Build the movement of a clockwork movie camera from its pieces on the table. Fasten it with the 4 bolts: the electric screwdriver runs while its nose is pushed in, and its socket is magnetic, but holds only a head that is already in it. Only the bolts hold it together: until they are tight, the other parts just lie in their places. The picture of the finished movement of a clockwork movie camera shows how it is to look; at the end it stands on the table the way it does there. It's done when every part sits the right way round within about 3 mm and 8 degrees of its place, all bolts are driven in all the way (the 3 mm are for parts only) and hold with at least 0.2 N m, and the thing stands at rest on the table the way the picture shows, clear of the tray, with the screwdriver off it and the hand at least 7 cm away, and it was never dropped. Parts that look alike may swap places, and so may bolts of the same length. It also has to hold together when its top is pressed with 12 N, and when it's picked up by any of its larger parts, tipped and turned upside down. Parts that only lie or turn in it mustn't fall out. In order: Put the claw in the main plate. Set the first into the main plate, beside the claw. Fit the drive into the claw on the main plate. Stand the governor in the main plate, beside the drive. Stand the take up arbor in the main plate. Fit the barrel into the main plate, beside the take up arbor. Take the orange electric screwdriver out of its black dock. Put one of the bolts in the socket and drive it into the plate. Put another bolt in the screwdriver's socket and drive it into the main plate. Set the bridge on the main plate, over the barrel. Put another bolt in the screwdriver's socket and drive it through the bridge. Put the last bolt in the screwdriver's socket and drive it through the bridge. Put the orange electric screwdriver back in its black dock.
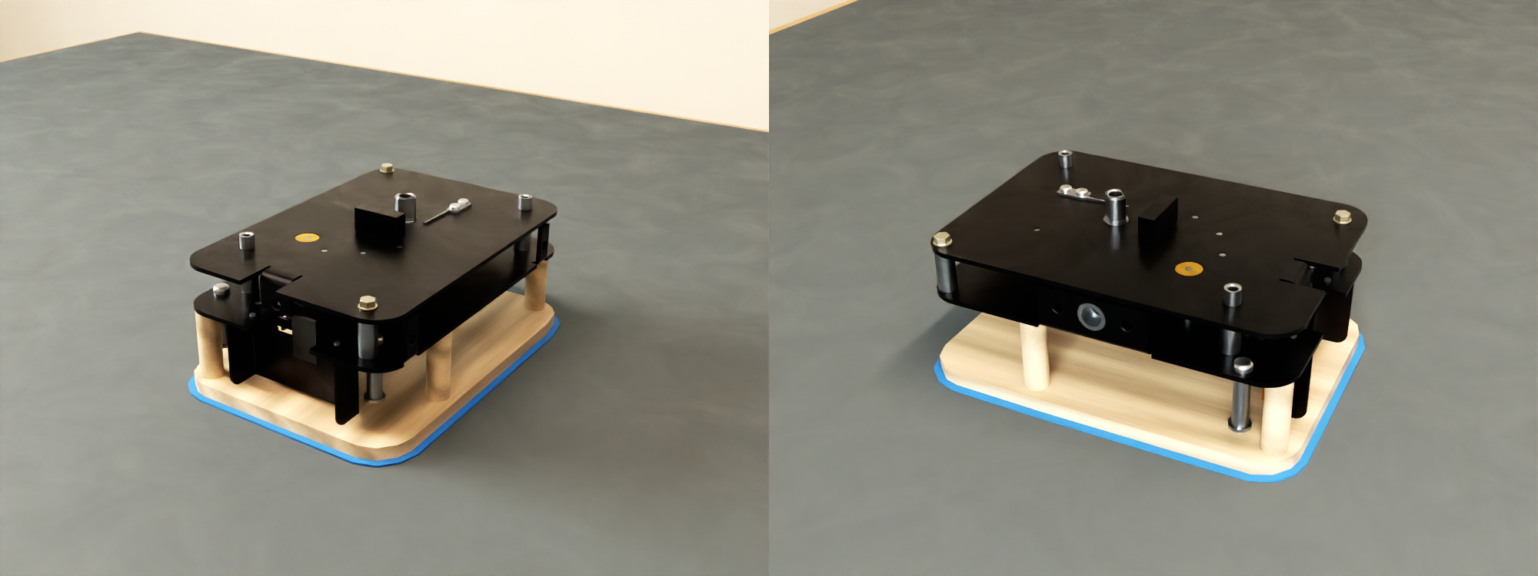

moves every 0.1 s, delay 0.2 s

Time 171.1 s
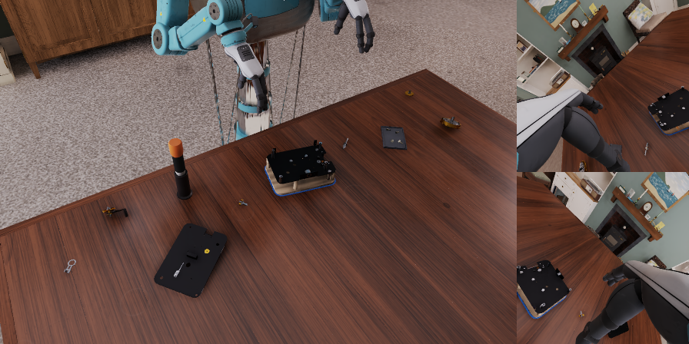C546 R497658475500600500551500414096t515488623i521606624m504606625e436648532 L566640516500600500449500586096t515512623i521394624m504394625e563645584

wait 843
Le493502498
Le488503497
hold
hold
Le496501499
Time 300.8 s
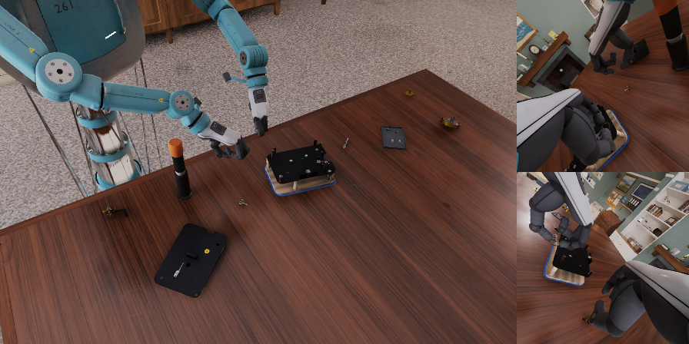C546 R485702459517599496594483471006t518532606i518563608m507543574e391628451 L504702489504600498478503597005t517469607i518440608m506456567e467633574

B515551462
B516556458
B517559456
B518560455
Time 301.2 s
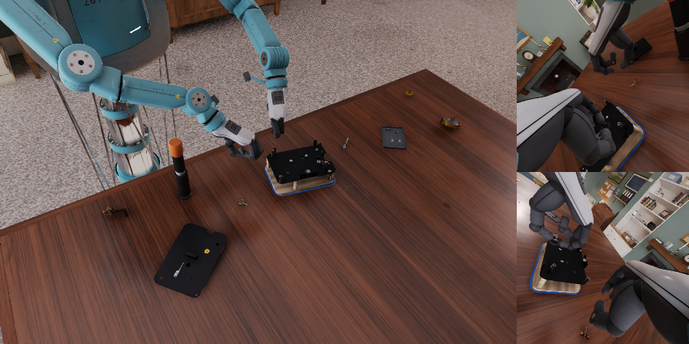C546 R497702459516599494590483460006t518532606i518563608m507543574e401628462 L519702486504600497489503599005t517469607i518440608m506456567e491633575

B517559455
B516556458
B515550462
Lt499497498 B513543468
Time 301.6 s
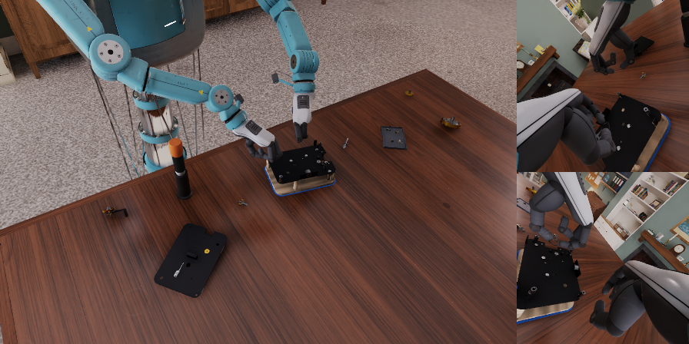C546 R510702457515599492584483448006t518532606i518563608m507543574e416628473 L536702481503600497503503600005t517469607i518440608m506456567e520633573

B509534474
B506524482
B503513490
hold
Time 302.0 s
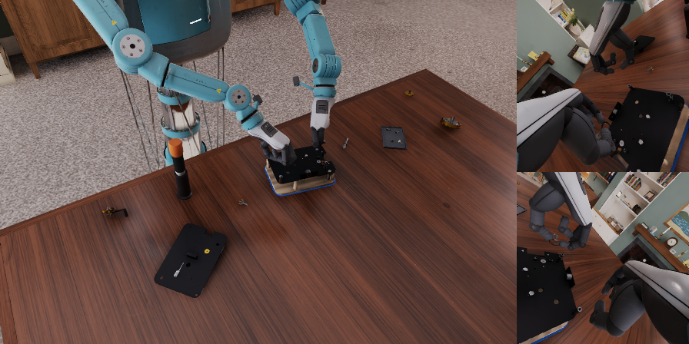C546 R518702455514599491579483441006t518532606i518563608m507543574e425628479 L546702477503600497512503599005t517469607i518440608m506456567e538633569

hold
hold
hold
hold
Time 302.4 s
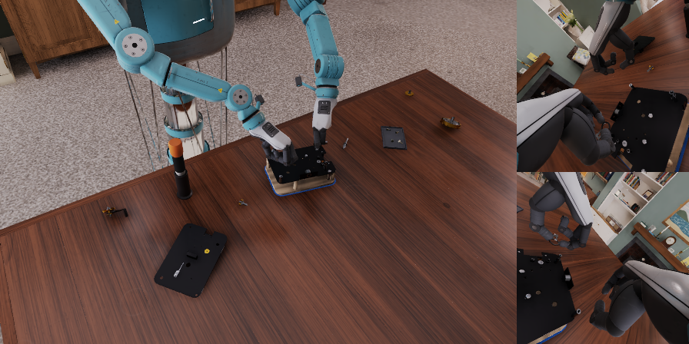C546 R518702455514599491579483441006t518532606i518563608m507543574e425628479 L546702476503600497512503599005t517468607i518440608m506456567e538633569

hold
R500500500
hold
hold
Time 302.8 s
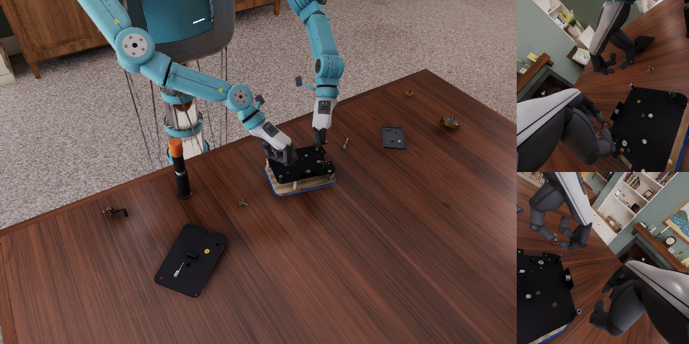C546 R518702455514599491579483441006t518532606i518563608m507543574e425628479 L546702476503600497512503599005t517468607i518440608m506456567e538633569

hold
hold
hold
hold
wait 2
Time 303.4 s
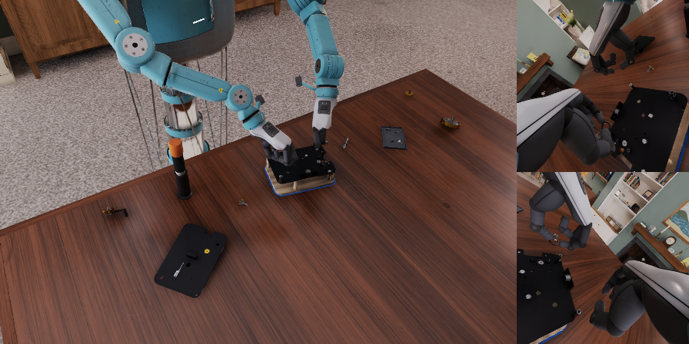C546 R518702455514599491579483441006t518532606i518563608m507543574e426628479 L546702476503600497512503599005t517468607i518440608m506456567e539633569

Lt500497498
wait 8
R499501501 Li501504498
R496504503
R492508505
R487512508
R484514510501499500500
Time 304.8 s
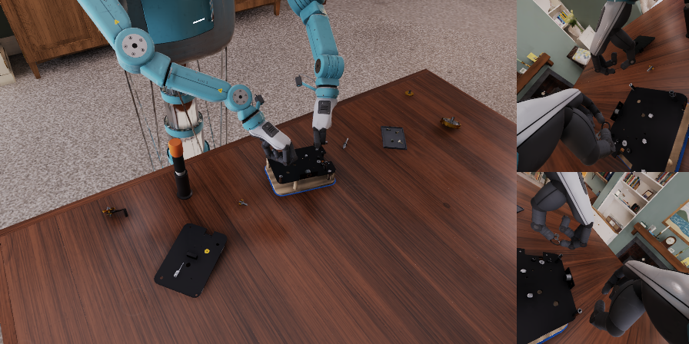C546 R517703456514599491579483441006t518532606i518563608m507543574e424630479 L546702476503600497512503599005t517468607i518440608m506456567e539633569

R484515511
R486513509
R490509506500500501500
R494506504
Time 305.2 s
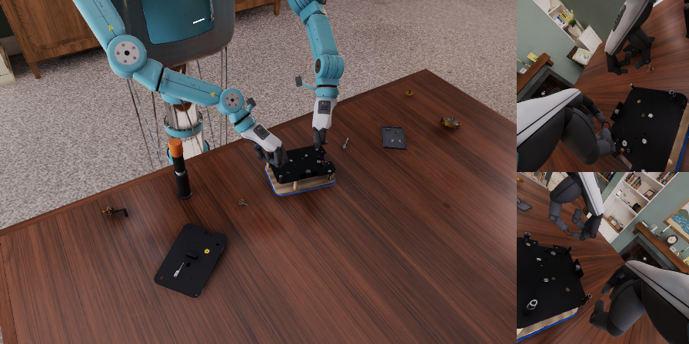C546 R510709460514599492579483441006t518532606i518563608m507543574e417634479 L546702476503600497512503599005t517468607i518440608m506456567e539633569

hold
hold
hold
hold
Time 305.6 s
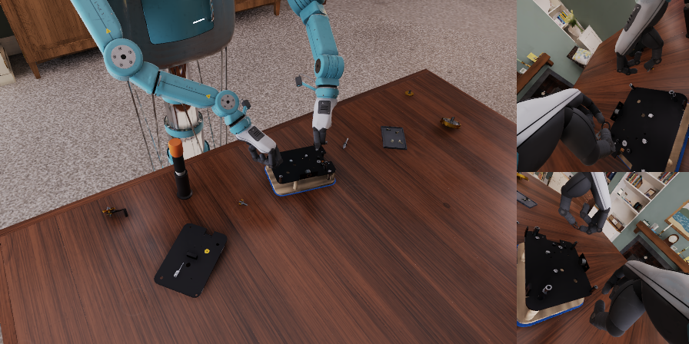C546 R508711461513599492579484441006t518532606i518563608m507543574e416635480 L546702476503600497512503599005t517468607i518440608m506456567e539633569

hold
Lt501498498
hold
hold
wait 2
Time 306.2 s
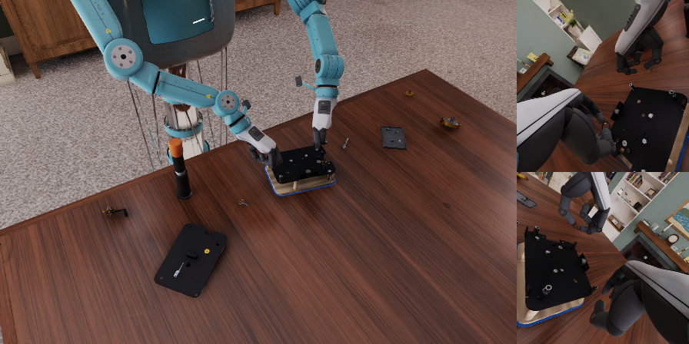C546 R508711461513599492579484441006t518532606i518563608m507543574e417635480 L546702476503600497512503599005t518468607i518440608m506456567e539633569

hold
hold
hold
hold
Lt499498498
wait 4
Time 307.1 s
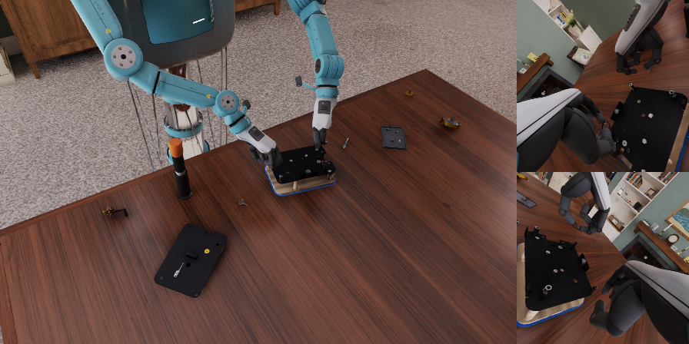C546 R508711461513599492579484441006t518532606i518563608m507543574e417635480 L546702476503600497512503599005t518468607i518440608m506456567e539633569

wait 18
L500501500t500497498
L500504499500501499500
L499508498499501498500
L499510499
L500512500
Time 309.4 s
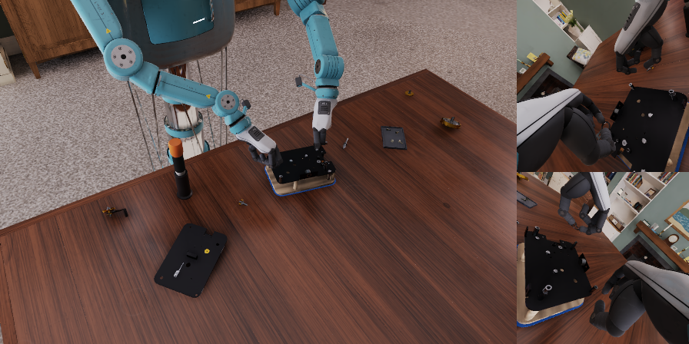C546 R508711461513599492579484441006t518532606i518563608m507543574e417635480 L546703476504600496513503599005t518468607i518440608m506456567e538633568

L500512500
L500512500
L500512500
L500512499
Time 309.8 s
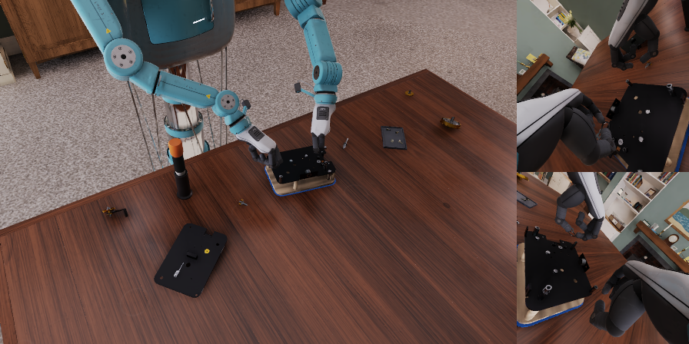C546 R508711461513599492579484441006t518532606i518563608m507543574e417635480 L546708476505600496513504599005t518468607i518440608m506456567e536634567

L500512500
L500512500
L500512500
L500512500
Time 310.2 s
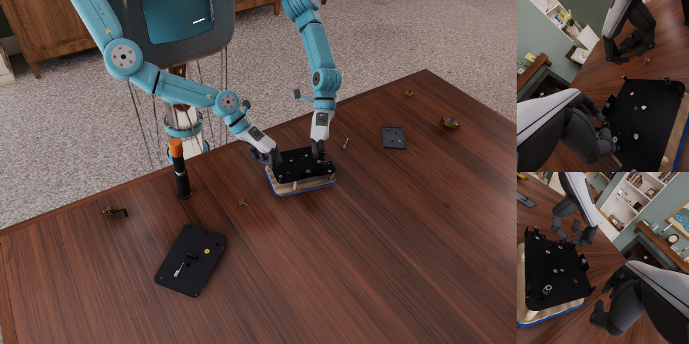C546 R508711461513599492579484441006t518532606i518563608m507543574e417635480 L546714476505600496513504599005t518468607i518440608m506456567e534636564

L500512500
L500512500
L501511500
L500508500
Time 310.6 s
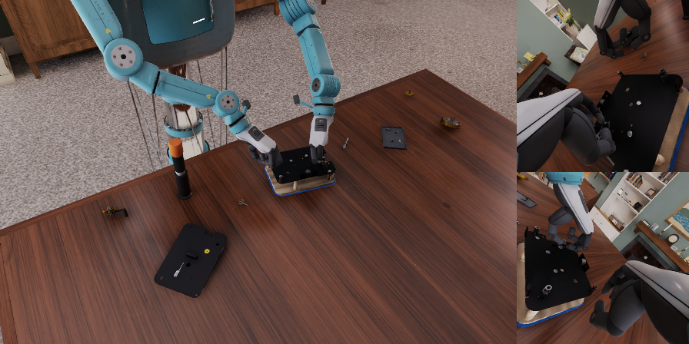C546 R508711461513599492579484441006t518532606i518563608m507543574e417635480 L546719476505600496513504599005t518468607i518440608m506456567e531637561

L500504500
hold
hold
hold
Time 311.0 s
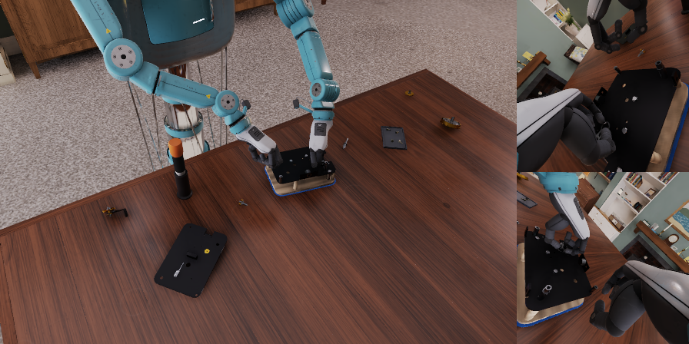C546 R508711461513599492579484441006t518532606i518563608m507543574e417635480 L546722476505600496513504599005t518468607i518440608m506456567e530637559

Le494504501
hold
hold
hold
hold
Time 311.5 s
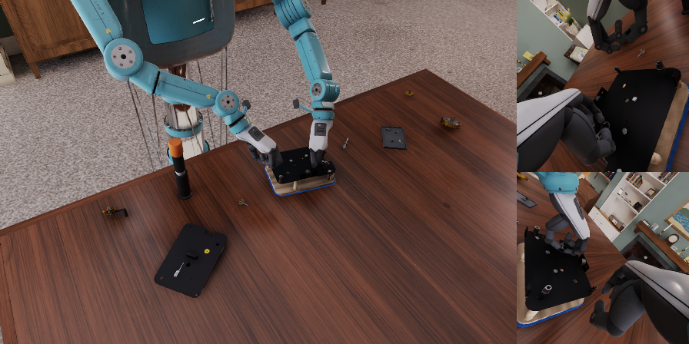C546 R508711461513599492579484441006t518532606i518563608m507543574e417635480 L546722476505600496513504599005t518468607i518440608m506456567e528638560

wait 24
L501501500
L501501501499499501500
L500501501
L500502501
hold
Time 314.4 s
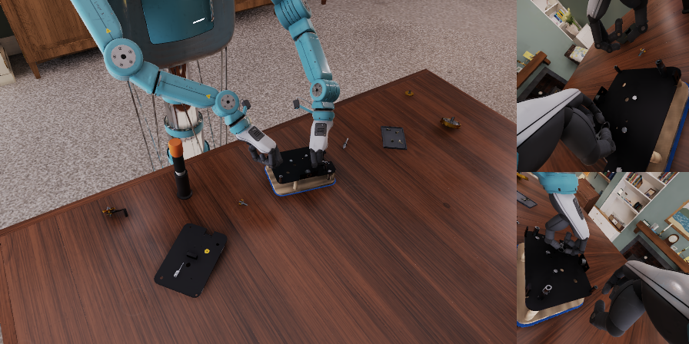C546 R508711461513599492579484441006t518532606i518563608m507543574e417635480 L546722476504600495512504599005t518468607i518440608m506456567e528639560

hold
hold
hold
hold
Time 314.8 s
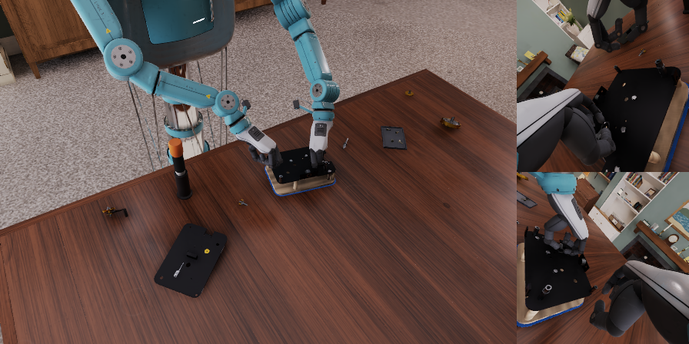C546 R508711461513599492579484441006t518532606i518563608m507543574e417635480 L546722476504600495512505599005t518468607i518440608m506456567e528639560

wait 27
Lt500499499i500503499
Lt500499500i500501500
Lt500501500i500499500
Lt500502500i500498500
Lt500503500i500497500
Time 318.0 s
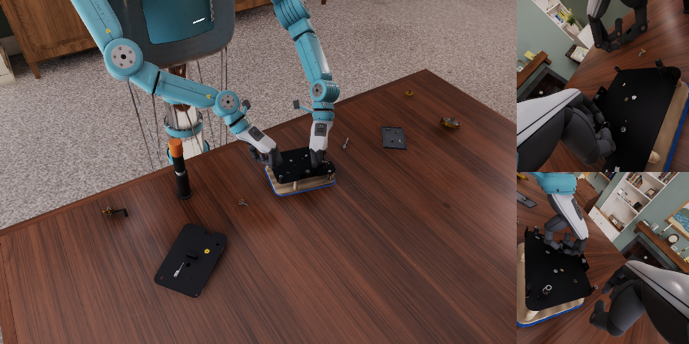C546 R508711461513599492579484441006t518532606i518563608m507543574e417635480 L546722476504600495512505599005t518468607i518440609m506456567e528639560

Lt500503500i500497500
Lt499504500i499494499m500500503
Lt500503500i499496499m500500505
Lm500500506
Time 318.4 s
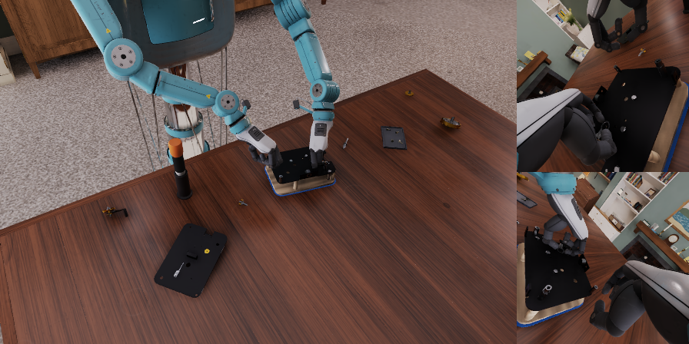C546 R508711461513599492579484441006t518532606i518563608m507543574e417635480 L546722476504600495512505599010t518471607i518437608m506456567e528639560

hold
Lm500500503
hold
hold
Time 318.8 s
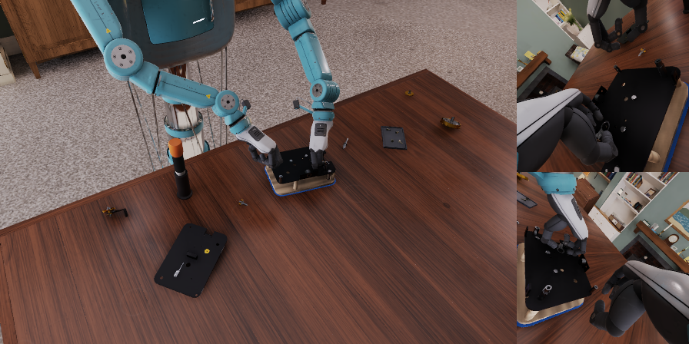C546 R508711461513599492579484441006t518532606i518563608m507543574e417635480 L546722476504600495512505599014t517474607i517433608m506456574e528639560

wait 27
L500499500
L500495500
L500490500
L500484500
L500480500
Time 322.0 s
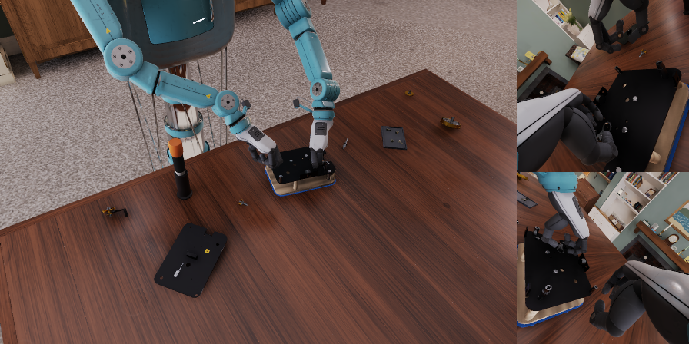C546 R508711461513599492579484441006t518532606i518563608m507543574e417635480 L546720476504600495512505599014t517474607i517433608m506456574e529638561

L500477500
L500477500
L500481500
L500488500
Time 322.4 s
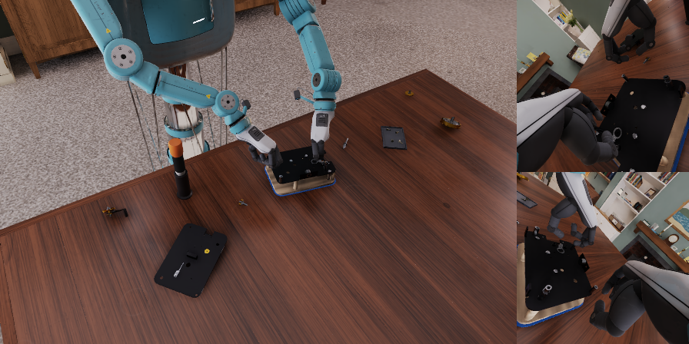C546 R508711461513599492579484441006t518532606i518563608m507543574e417635480 L546711476504600495512505599014t517474607i517433608m506456574e533637566

L500495500
hold
hold
hold
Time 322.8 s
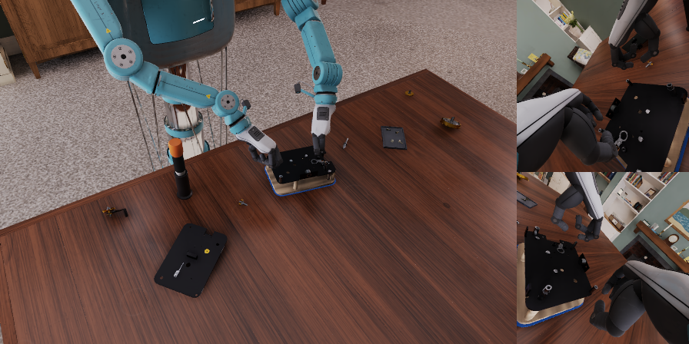C546 R508711461513599492579484441006t518532606i518563608m507543574e417635480 L546708476504600495512505599014t517474607i517433608m506456574e534636568

Le493506500
hold
hold
hold
hold
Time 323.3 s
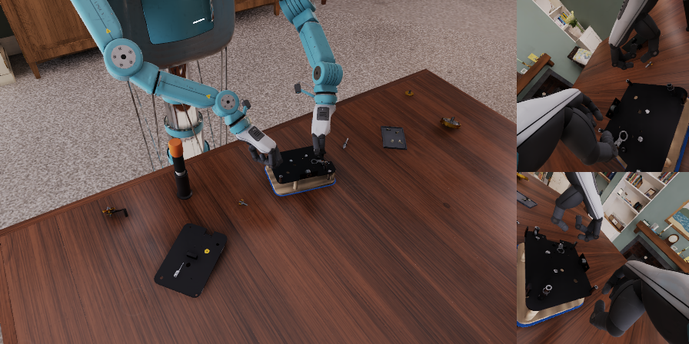C546 R508711461513599492579484441006t518532606i518563608m507543574e417635480 L546708476504600495512505599014t517474607i517433608m506456574e532638568

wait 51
Li500499500
R500497500 L502499503500498500500t499506500i499494500
R500492500 L505498509500496500500t499509500i499491500
R499487500 L510498516500492500500
R500483500 L515498523500488501500
R500484500 L518498528500486501500
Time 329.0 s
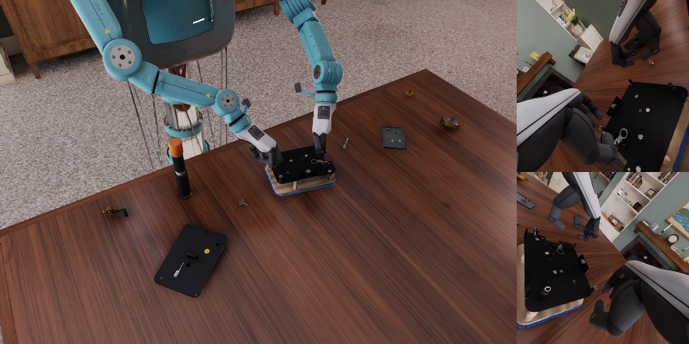C546 R508709461513599492579484441006t518532606i518563608m507543574e415635478 L548707479504600495508505600023t517480607i516427608m506456574e533638572

R500488500 L519498531500484501500
R501493501 L520497532501483501500
Re501497496 L520497532501483501500
R500500500 L520497533500484501500
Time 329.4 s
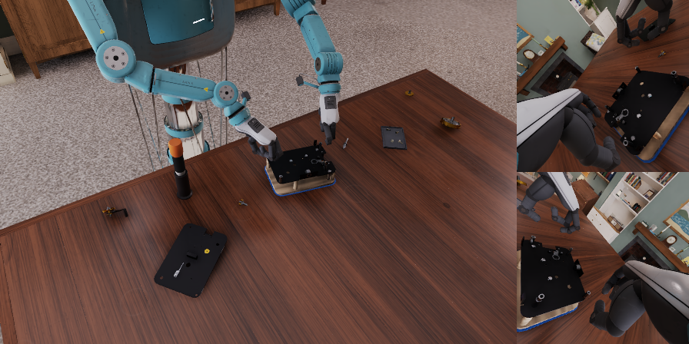C546 R508703461513599491579484441006t518532606i518563608m507543574e413634475 L556706491504600496485504599027t517482607i516424608m506456574e533638585

L520497533500484501500
L520498533501483500500
L519499533501483500500
L520499533500483501500
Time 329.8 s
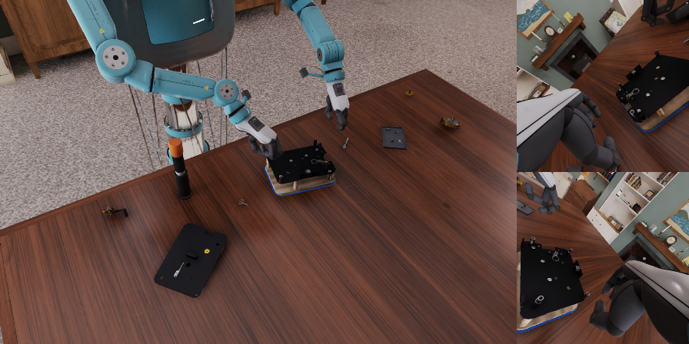C546 R508702461513599492579484441006t518532606i518563608m507543574e414634475 L565705505503600497461503592027t517482607i516424608m506456574e531638596

L520498533500483501500
L520498533501483501500
L519497533501484500500
L519497533501484500500
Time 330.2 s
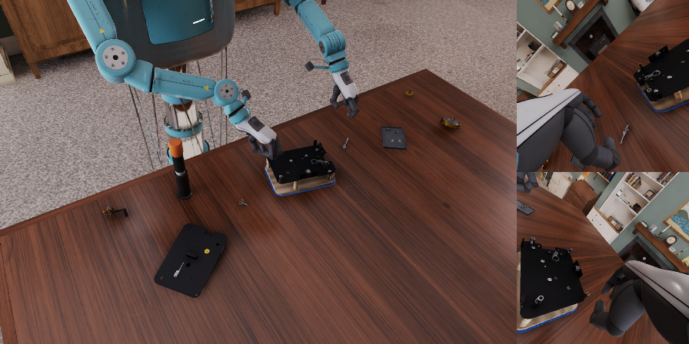C546 R508702461513599492579484441006t518532606i518563608m507543574e414634475 L573704520502600498439503579027t517482607i516424608m506456574e528637605

L519496533501483501500
L518497531500484501500
L517498528500486501500
L514499522501489500500
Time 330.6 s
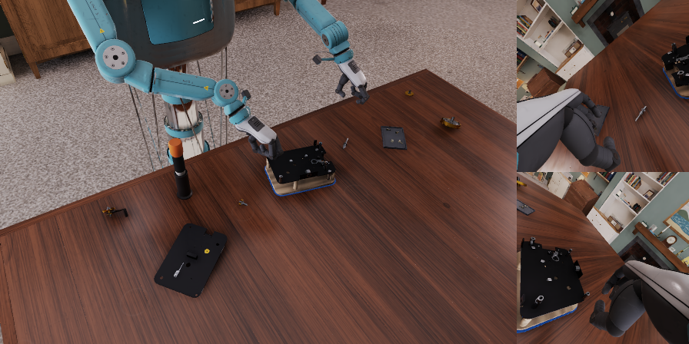C546 R508702461513599492579484441006t518532606i518563608m507543574e414634475 L582702534501600499421501562027t517482607i516424608m506456574e524636611

L510499515501492500500
L505500508
L502500503500498500500
hold
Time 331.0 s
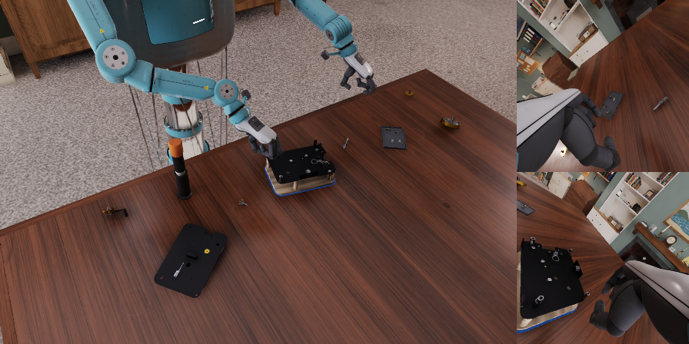C546 R508702461513599492579484441006t518532606i518563608m507543574e414634475 L587702543500600500413500549027t517482607i516424608m506456574e523636612

hold
hold
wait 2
B500503500
B500511500
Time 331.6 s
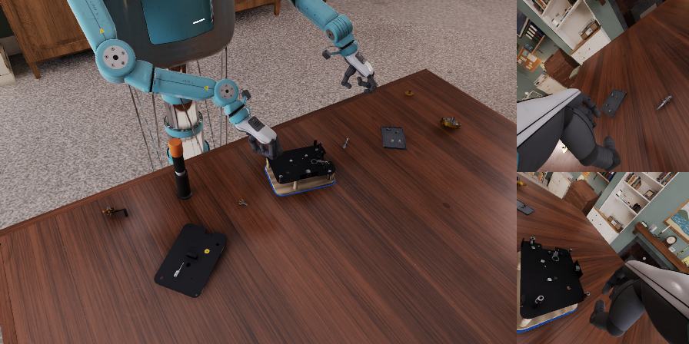C546 R508702461513599492579484441006t518532606i518563608m507543574e414634475 L587702543500600500412500548027t517482607i516424608m506456574e523636612

B500522500
B500533501
B500543501
B500552501
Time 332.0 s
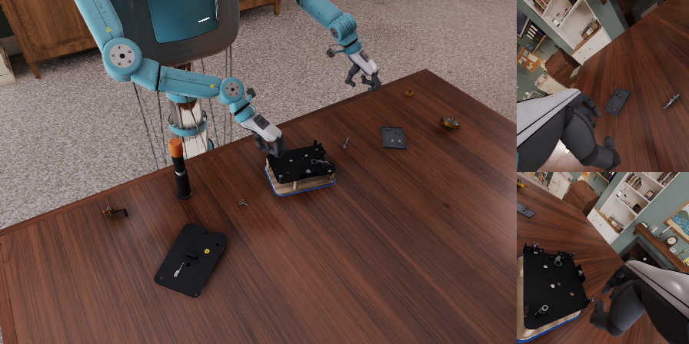C546 R516702466514599492579484441006t518532606i518563608m507543574e421634479 L595701548500600500412501548027t517482607i516424608m506456574e531636617

B500558501
B500561501
B500563501
B500563501
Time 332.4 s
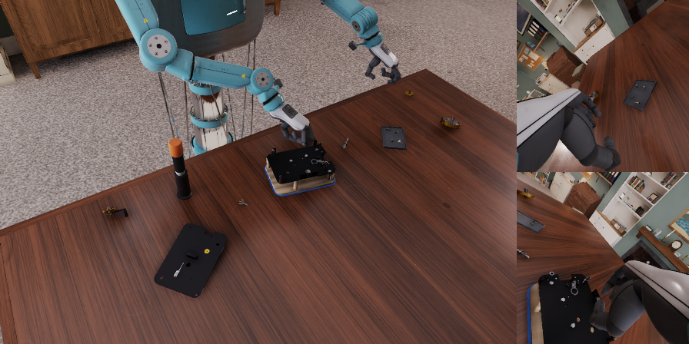C546 R538702480513599492580484441006t518532606i518563608m507543574e443634492 L617702562500600500412500548027t517482607i516424608m506456574e552636630

B500560501
B500555501
B500548501
B500540500
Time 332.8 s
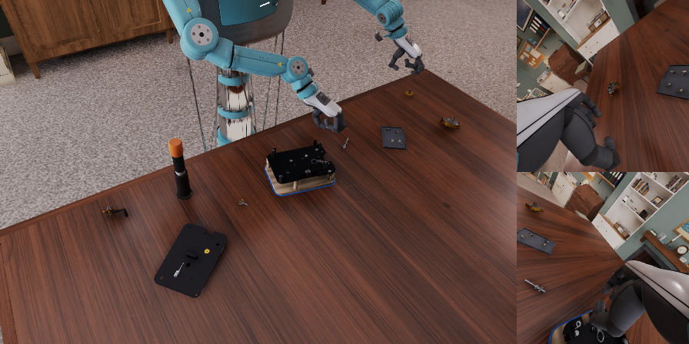C546 R562702494513599492580484442006t518532606i518563608m507543574e467634506 L640702576500600499412500548027t517482607i516424608m506456574e575636645

B500530500
B500519501
L498499499 B500508501
hold
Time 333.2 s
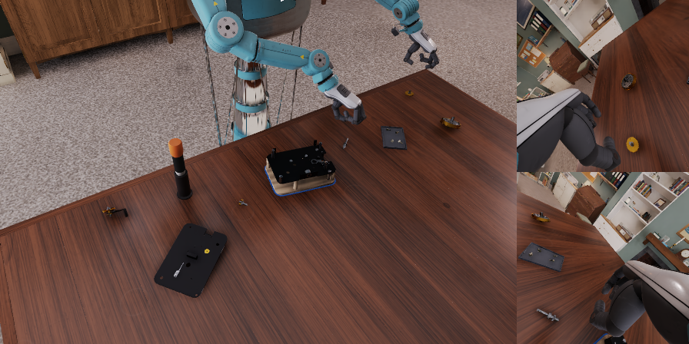C546 R574702502513599491580484442006t518532606i518563608m507543574e479634514 L653702584500600499412500548027t517482607i516424608m506456574e587636652

hold
hold
hold
hold
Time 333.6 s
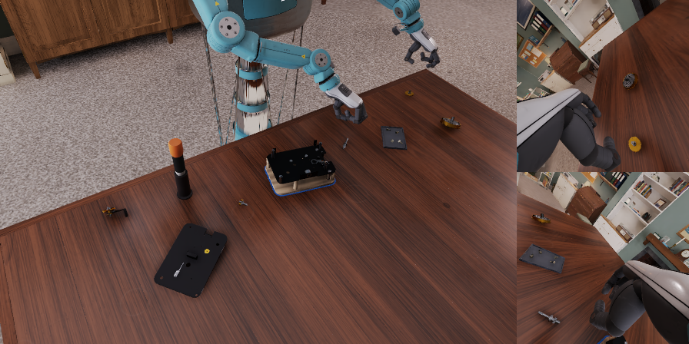C546 R574702501514599492580484442006t518532606i518563608m507543574e479634514 L652701584500600500412500548027t517482607i516424608m506456574e587636653

hold
hold
hold
hold
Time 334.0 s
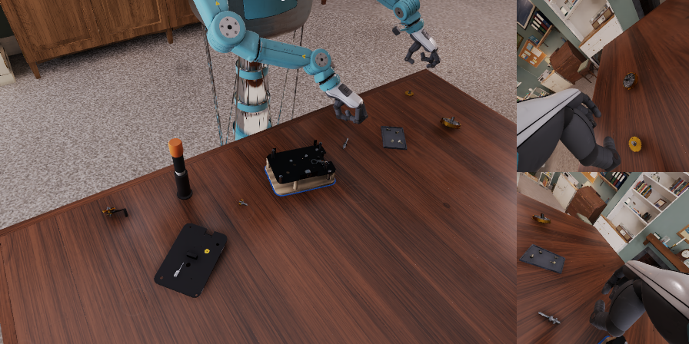C546 R574702502514599492580484442006t518532606i518563608m507543574e479634514 L652702584500600500412500547027t517482607i516424608m506456574e587636653

hold
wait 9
L500503500
L500509500
L499518500
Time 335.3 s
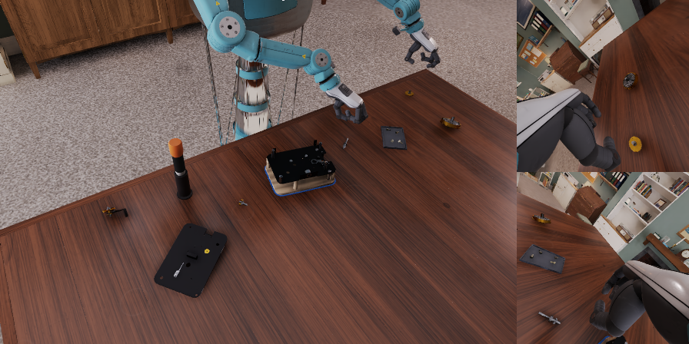C546 R574702502514599492580484442006t518532606i518563608m507543574e479634514 L652702584500600499412500547027t517482607i516424608m506456574e587637653

L499527501
L499532501
L499535501
L499535501
